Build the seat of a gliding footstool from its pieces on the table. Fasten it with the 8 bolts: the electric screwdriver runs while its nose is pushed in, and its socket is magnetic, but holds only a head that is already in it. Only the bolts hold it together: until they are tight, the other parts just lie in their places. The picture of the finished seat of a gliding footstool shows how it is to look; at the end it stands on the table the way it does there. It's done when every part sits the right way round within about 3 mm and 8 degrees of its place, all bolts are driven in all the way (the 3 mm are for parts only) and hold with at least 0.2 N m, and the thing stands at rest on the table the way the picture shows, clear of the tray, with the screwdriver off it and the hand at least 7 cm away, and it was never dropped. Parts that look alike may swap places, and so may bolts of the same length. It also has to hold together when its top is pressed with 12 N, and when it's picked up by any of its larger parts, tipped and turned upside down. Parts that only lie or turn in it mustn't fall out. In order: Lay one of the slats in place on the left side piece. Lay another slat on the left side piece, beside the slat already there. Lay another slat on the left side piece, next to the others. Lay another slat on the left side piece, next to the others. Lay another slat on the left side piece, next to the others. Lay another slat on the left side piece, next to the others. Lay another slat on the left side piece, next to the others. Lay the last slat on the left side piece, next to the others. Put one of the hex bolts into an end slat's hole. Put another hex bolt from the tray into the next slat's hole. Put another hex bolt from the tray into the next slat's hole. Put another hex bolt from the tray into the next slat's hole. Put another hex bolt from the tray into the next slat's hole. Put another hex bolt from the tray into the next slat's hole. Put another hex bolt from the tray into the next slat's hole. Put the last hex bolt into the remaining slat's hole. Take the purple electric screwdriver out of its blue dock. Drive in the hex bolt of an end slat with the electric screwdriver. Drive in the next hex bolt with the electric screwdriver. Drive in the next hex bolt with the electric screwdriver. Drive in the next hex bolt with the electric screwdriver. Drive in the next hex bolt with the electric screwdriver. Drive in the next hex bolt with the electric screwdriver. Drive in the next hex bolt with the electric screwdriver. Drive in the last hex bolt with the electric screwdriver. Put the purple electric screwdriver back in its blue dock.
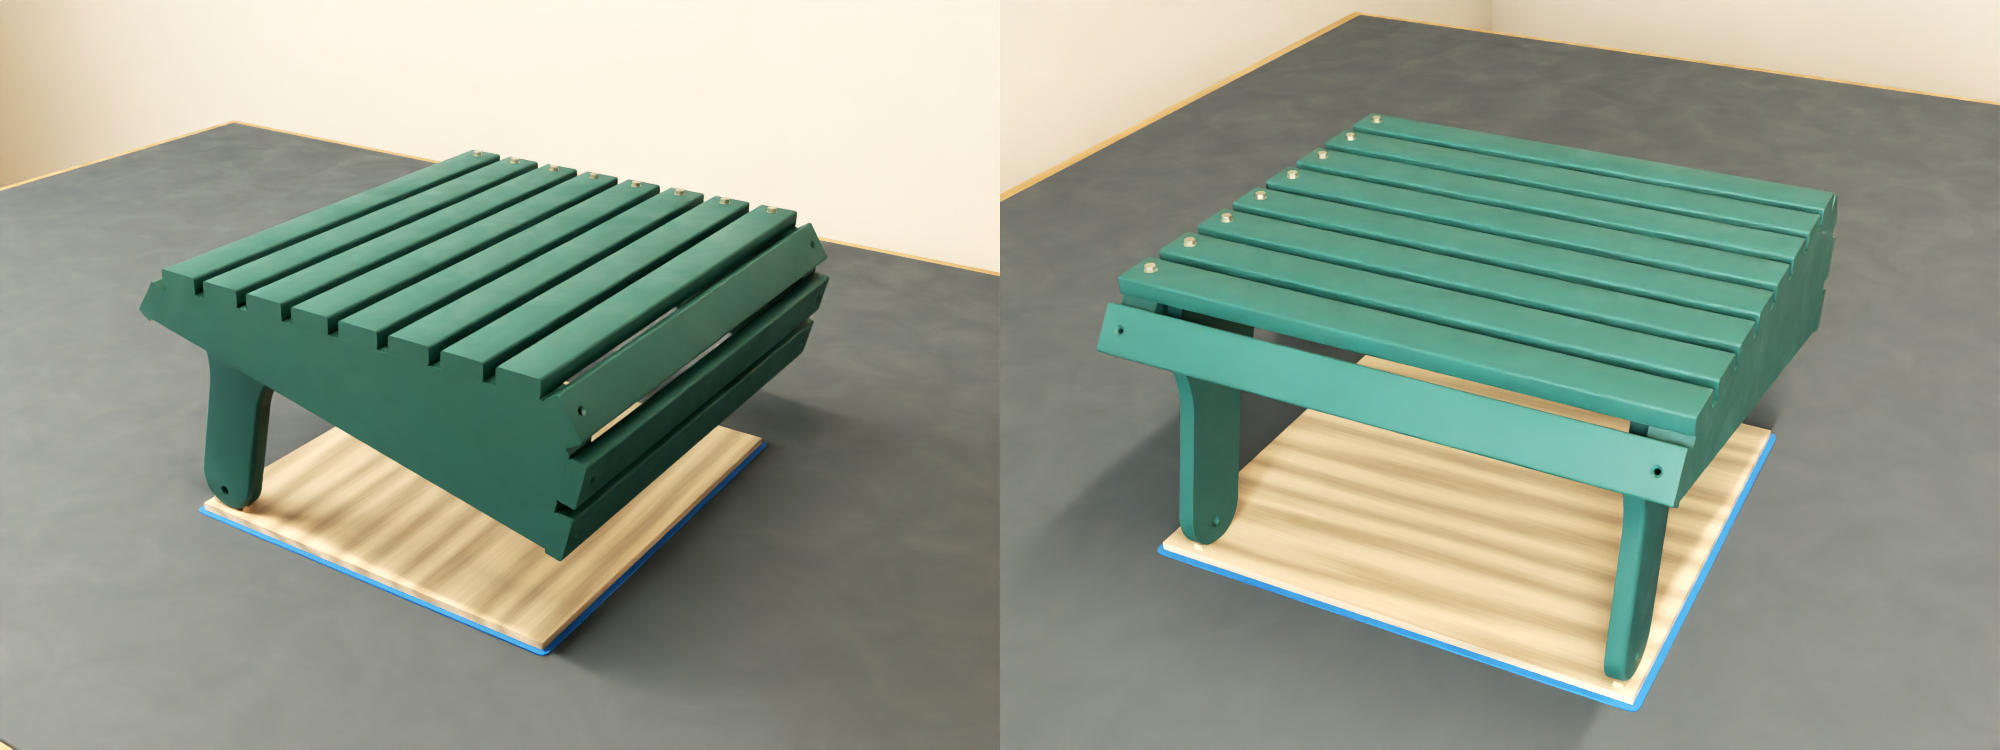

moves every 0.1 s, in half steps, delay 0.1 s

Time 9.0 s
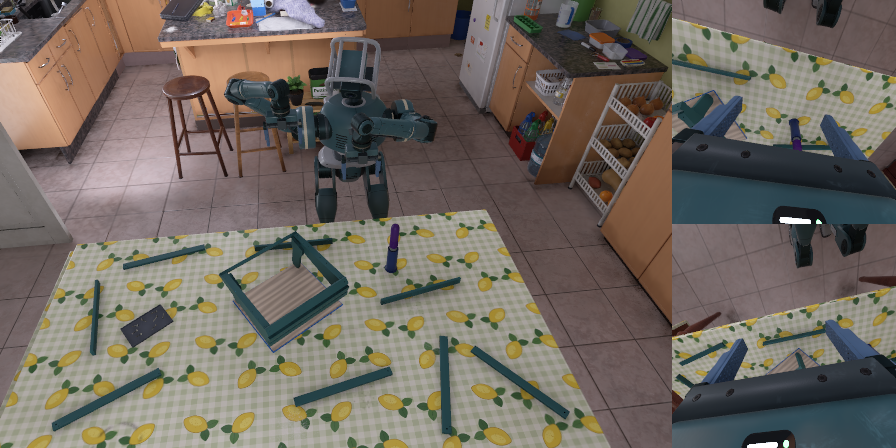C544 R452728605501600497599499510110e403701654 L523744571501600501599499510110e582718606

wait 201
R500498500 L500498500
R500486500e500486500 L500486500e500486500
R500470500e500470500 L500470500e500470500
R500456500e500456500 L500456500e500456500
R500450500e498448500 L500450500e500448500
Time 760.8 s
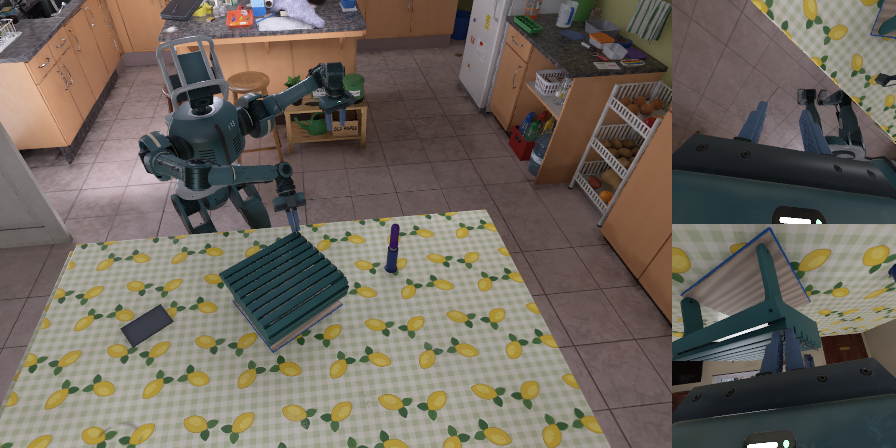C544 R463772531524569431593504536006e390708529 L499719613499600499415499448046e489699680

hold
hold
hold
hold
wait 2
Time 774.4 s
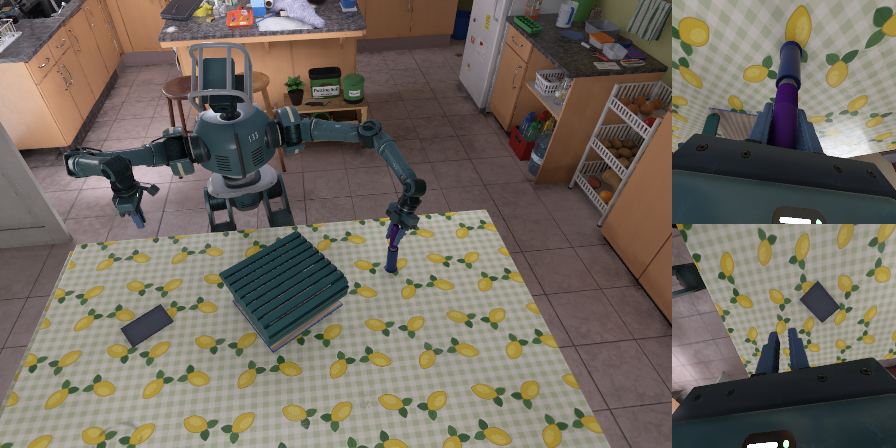C544 R349731499498600499515499401014e292704543 L549778521471593477560498420031e532718601

hold
hold
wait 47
L499492504
L500474502
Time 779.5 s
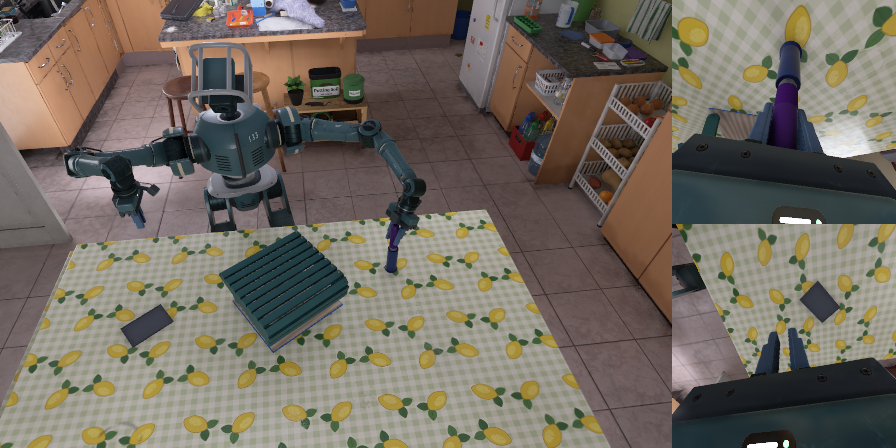C544 R349731499498600499515499401014e292704543 L549778521471593476559498420031e532718601

L500450502
L499424498
L499406498
L500398498
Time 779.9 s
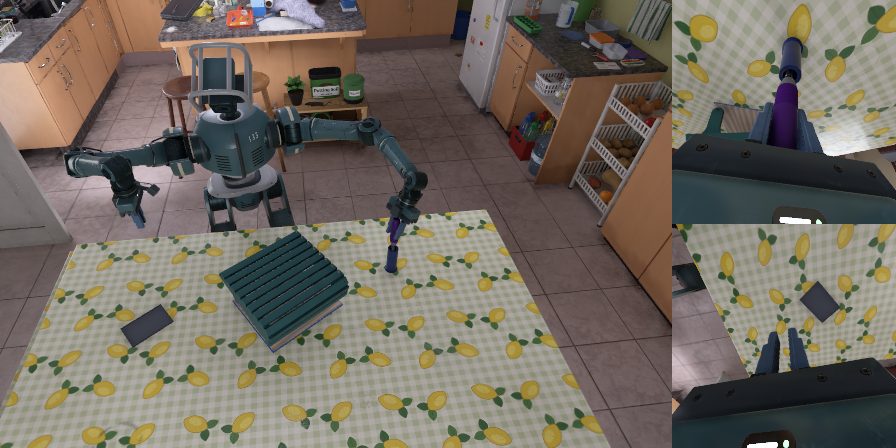C544 R349731499498600499515499401014e292704543 L549769521471593477560499420031e531715601

L502402499499506498500e487458487
L501416496494520492500
L501434496489534487500
L500448498484548482500
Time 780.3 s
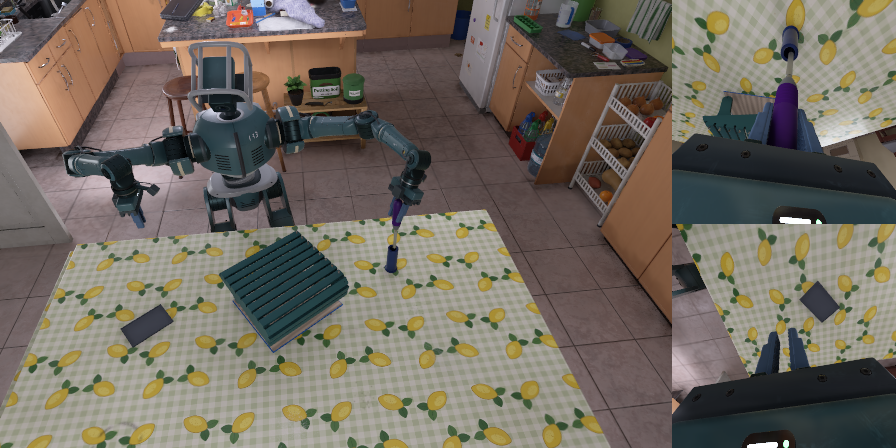C544 R349731499498600499515499401014e292704543 L549748520472593477554496416031e529706599

L500456500480556479500
L500460500481560477500
L502464500483562476500
L502464500485562476500
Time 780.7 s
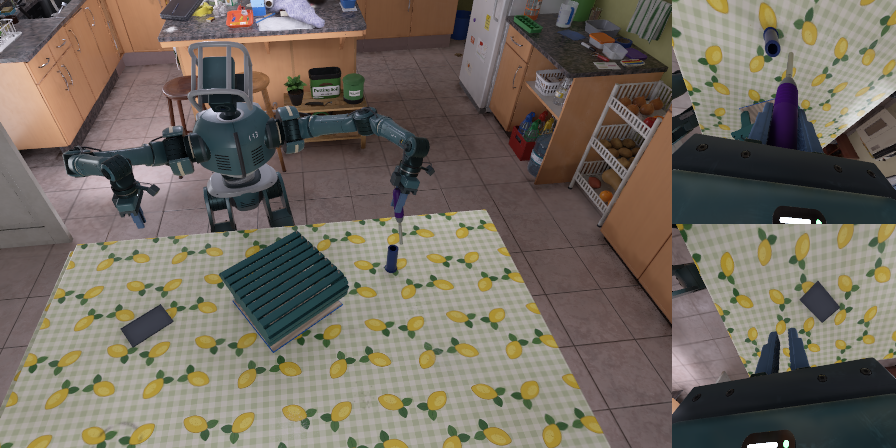C544 R349731499498600499515499401014e292704543 L549738520476594475515478404031e528703599

L499464498485560478500
L492464492485560478500
L487466487485562476500
L484472482487562475500
